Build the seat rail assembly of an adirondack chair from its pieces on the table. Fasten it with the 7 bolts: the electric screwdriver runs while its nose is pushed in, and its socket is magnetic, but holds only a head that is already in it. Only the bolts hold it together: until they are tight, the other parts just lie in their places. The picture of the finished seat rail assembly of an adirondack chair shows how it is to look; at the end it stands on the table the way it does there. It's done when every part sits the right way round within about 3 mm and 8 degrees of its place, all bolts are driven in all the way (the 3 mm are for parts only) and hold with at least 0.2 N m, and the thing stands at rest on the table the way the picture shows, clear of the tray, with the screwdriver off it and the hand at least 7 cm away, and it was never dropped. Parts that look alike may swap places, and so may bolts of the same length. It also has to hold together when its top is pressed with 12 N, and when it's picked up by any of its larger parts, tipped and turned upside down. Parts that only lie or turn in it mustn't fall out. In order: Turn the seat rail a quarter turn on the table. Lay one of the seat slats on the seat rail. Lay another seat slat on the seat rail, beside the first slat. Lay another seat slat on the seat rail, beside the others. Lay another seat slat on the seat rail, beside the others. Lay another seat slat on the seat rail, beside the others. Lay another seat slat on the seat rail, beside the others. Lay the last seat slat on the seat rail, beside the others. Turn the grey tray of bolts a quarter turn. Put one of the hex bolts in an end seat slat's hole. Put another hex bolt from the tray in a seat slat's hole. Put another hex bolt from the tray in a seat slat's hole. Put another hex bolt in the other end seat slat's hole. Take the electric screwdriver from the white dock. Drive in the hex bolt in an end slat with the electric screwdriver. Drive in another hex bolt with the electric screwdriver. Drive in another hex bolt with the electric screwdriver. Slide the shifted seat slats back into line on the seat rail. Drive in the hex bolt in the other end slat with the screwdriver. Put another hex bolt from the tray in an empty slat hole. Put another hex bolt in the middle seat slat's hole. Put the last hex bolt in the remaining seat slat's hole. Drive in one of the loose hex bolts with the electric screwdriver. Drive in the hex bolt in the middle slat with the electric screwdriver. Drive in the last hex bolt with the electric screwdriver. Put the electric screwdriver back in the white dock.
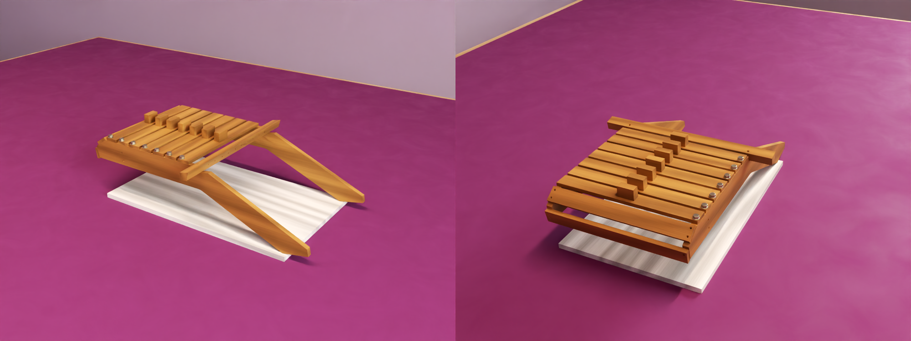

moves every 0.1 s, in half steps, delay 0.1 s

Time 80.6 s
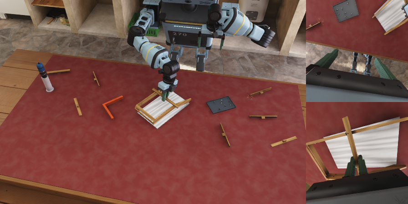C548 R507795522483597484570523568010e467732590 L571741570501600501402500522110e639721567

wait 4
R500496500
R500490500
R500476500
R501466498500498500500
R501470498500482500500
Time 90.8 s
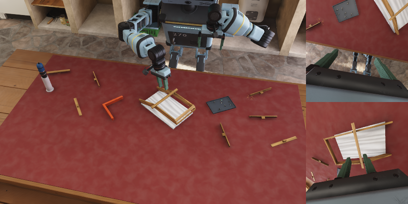C548 R506772524516597483433523570036e453728596 L571741570501600501402500522110e639722567

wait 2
R500500500
hold
R498494499 L500494500e503488503
R498480499e500498500 L499480502
R500462500498500499500 L499462502e502460507
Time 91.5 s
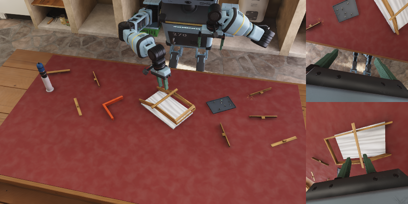C548 R506771524516597484433523570036e454727596 L571740570501600502402500522110e639721567

R499452502 L500450500498500499500e501450509
R500438500 L502442501e503440509
R502442501e510468501 L501442503e501442509
R500446500 L500446500e502444507
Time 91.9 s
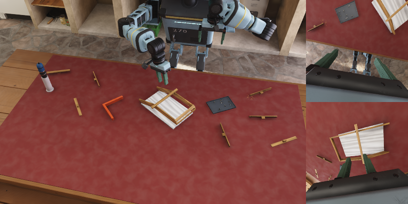C548 R505760524516597483433524570036e455720597 L571730570501600500402501522110e639710569

R498458499 L499456497e501452504
R500470500 L499470497502500501500
Re507500498 L501486498e500486500
R500502500502500501500 L501498498
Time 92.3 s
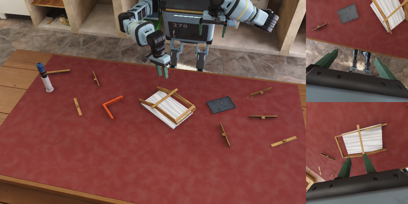C548 R505751524516597483433524570036e456713597 L571720570501600501402500522110e639701571

hold
hold
hold
hold
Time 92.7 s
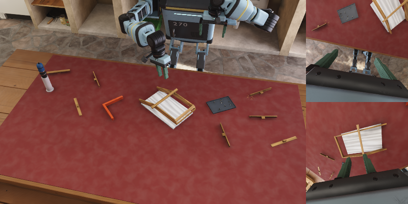C548 R505751524516597484433523570036e457714597 L571720570501600501402500522110e639700571

hold
B501500500
B509497500
L500500500 B523493500
B537489500
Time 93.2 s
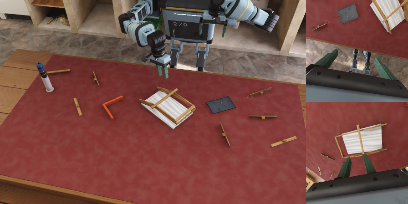C548 R505750523516597483433523570036e456714596 L571719569500600501402500522110e639700570

B548485500
B554483500
B555483500
B550485500
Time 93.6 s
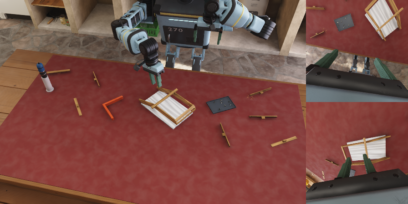C548 R495751505516597483433523570036e446714578 L561720551500600501402500522110e629700552

B541487500
B529491500
R503496505 B514496500
hold
